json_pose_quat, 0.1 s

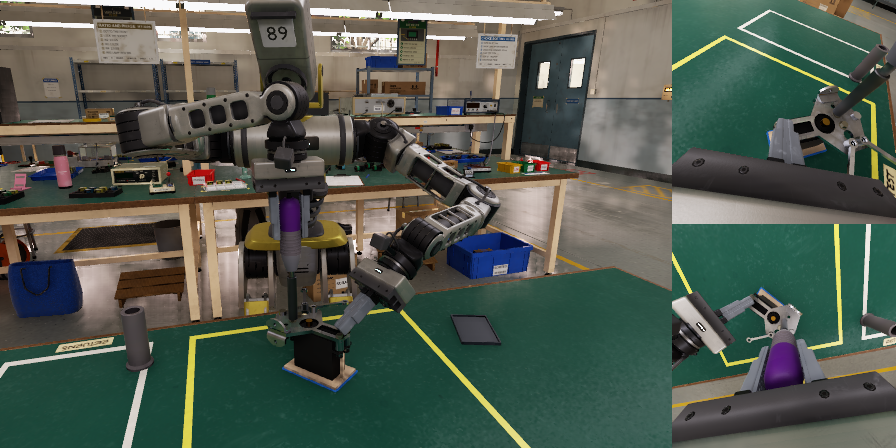R 467 -17 1019, 0 0 -100, 17 -98 0, 36. L 518 68 865, 35 -72 -59, -90 -44 0, 0. Base. Camera 1174 -16 1234, -95 10 -28, 11 99 -1
{"right": {"position": [0.467, -0.017, 1.019], "rotation": [0.000, -0.996, -0.087, -0.002], "gripper": 0.036}, "left": {"position": [0.518, 0.068, 0.865], "rotation": [0.239, 0.756, -0.475, 0.382], "gripper": 0.000}, "base": [0.000, 0.000, 0.000]}

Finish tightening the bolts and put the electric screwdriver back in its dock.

{"right": {"position": [0.468, -0.016, 1.013], "rotation": [0.001, -0.996, -0.088, 0.000], "gripper": 0.026}, "left": {"position": [0.517, 0.068, 0.856], "rotation": [0.238, 0.759, -0.477, 0.373]}}
